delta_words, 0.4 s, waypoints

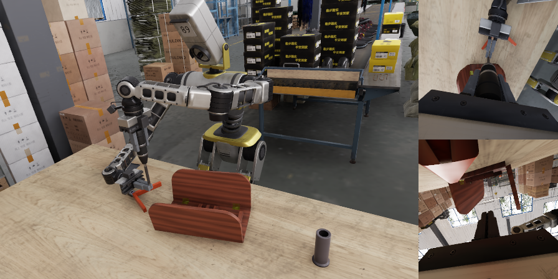R -291 605 891, 86 0 -51, 51 0 86, 2. L -281 424 886, -1 100 1, 51 0 86, 37. Base. Camera 1462, -4 43 90, 100 10 0

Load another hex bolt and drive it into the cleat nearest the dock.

R left 2 up 14 tipaway 0 open 3 L right 1 up 2 tipaway 0 close 37 B500500500
